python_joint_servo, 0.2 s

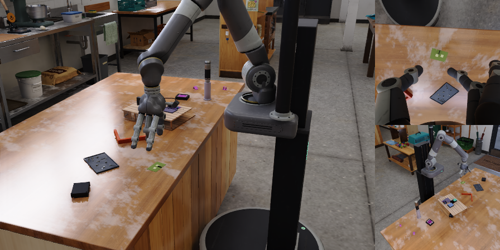R joints -21 19 20 121 -23 48 -55, 403 278 137, 0 -1 -100, 0 100 -1, 59, tips 0 -48 176, 30 119 161, 0 34 176, -30 119 161. Torso joints 705. Base. Camera -170 1495 751, 31 -87 -39, -94 -33 -2
arm.servo_j([-0.372, 0.331, 0.350, 2.119, -0.396, 0.843, -0.954])
arm.gripper.move(0.059)
arm.move_thumb(0.000, -0.048, 0.176)
arm.move_index(0.030, 0.119, 0.161)
arm.move_middle(0.000, 0.034, 0.176)
arm.move_ring(-0.030, 0.119, 0.161)
torso.move(0.705)
base.move(0.000, 0.000, 0.000)

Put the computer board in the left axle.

arm.servo_j([-0.382, 0.338, 0.352, 2.117, -0.395, 0.829, -0.936])
arm.gripper.move(0.088)
arm.move_thumb(0.000, -0.057, 0.176)
arm.move_index(0.030, 0.124, 0.157)
arm.move_middle(0.000, 0.055, 0.178)
arm.move_ring(-0.030, 0.124, 0.157)
